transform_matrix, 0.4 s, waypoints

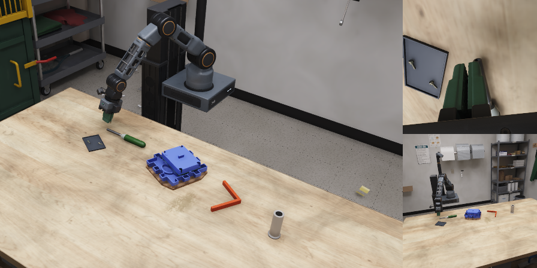R -136 -497 831, -15 -22 -96, 7 97 -23, 3. Base. Camera 1104 -1840 1964, -40 73 -55, 85 52 8
matrix: -0.987 0.073 -0.146 -0.136 0.104 0.970 -0.220 -0.497 0.125 -0.232 -0.964 0.831; gripper: 0.003
base: 0.000 0.000 0.000

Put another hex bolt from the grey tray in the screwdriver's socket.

matrix: -0.988 0.067 -0.137 -0.136 0.097 0.969 -0.227 -0.497 0.118 -0.237 -0.964 0.831; gripper: 0.000
base: -0.039 0.000 0.008
